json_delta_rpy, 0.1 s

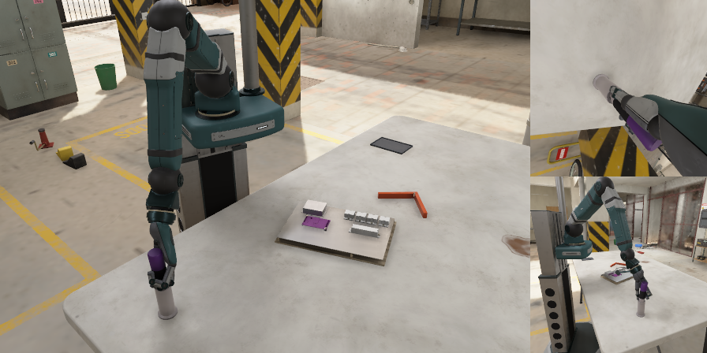R 477 -371 137, 20 -85 -49, 54 51 -67, 0, tips 72 91 80, 24 80 104, 5 58 89. Base. Camera 1314 -433 815, -80 37 -48, 44 90 -4

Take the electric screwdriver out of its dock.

{"arm": {"position": {"x": 0.0, "y": 0.0, "z": -0.8}, "middle": {"middle_x": 0.2, "middle_y": -2.2, "middle_z": -4.7}}, "base": {"forward": -0.2, "left": 0.0, "turn_left": 0.0}}
